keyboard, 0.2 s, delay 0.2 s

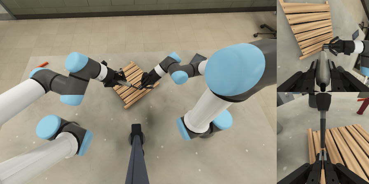R 20 765 424, -69 64 -33, -43 0 90, 2. L -94 610 372, 48 85 22, 77 -53 36, 27. Camera 844, 0 89 45, 100 0 0

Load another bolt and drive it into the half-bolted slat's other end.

R> x2 L> d1 f2 x10
